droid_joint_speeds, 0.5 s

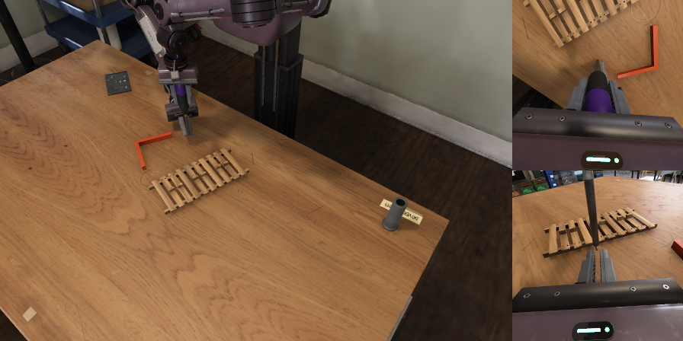R joints 26 56 -100 105 31 10 -141, 356 -52 59, 55 79 -28, 82 -57 0, 7. L joints 108 6 -109 107 -69 12 50, 369 -33 220, 0 0 -100, 64 -77 0, 31. Torso joints 776. Base. Camera 994 727 964, -53 -40 -75, -61 79 1

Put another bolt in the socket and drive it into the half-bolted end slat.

[-0.09, 0.39, 0.00, 0.15, -0.03, 0.15, 0.39, 0.92, 0.07, 0.20, -0.02, 0.23, 0.01, -0.01, -0.08, 1.00, 0.003, 0.000, 0.000, 0.000]
